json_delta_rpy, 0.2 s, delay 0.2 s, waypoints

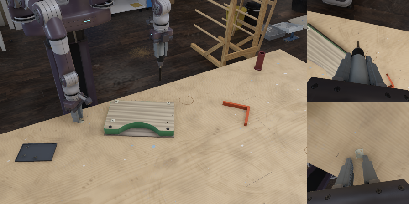R 436 -107 15, 0 0 -100, 71 -71 0, 24. L 448 329 251, 0 0 -100, 0 100 0, 32. Base. Camera 1493 -245 899, -70 36 -62, 46 89 -1

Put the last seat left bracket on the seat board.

{"right": {"position": {"x": -0.1, "y": 0.0, "z": 0.3}, "rotation": {"roll": 0.6, "pitch": 0.1, "yaw": 0.6}, "grip": 0.06}, "left": {"position": {"x": -0.1, "y": -0.1, "z": 1.0}, "rotation": {"roll": -0.3, "pitch": -0.7, "yaw": 0.4}, "grip": 0.24}, "base": {"forward": -0.4, "left": -0.6, "turn_left": 0.0}}
